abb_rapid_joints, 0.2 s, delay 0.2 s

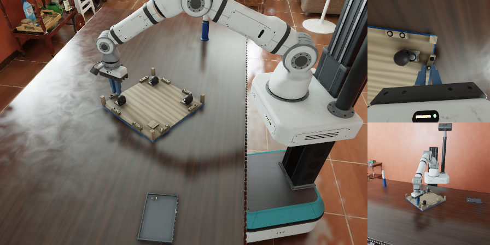R joints 16 59 65 0 56 -67, 724 -192 38, 0 0 -100, 77 -63 0, 13. Torso joints 455. Base. Camera 612 829 776, -13 -72 -68, -99 17 0
MoveAbsJ [16.1,59.2,64.8,0.0,55.9,-66.9], vmax, fine, tool0;
g_MoveTo 13.1;
Set_torso [455.0];
Set_base [0.0,0.0,0.0];

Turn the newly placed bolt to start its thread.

MoveAbsJ [16.1,59.0,64.8,0.0,56.2,-66.9], vmax, fine, tool0;
g_MoveTo 16.1;
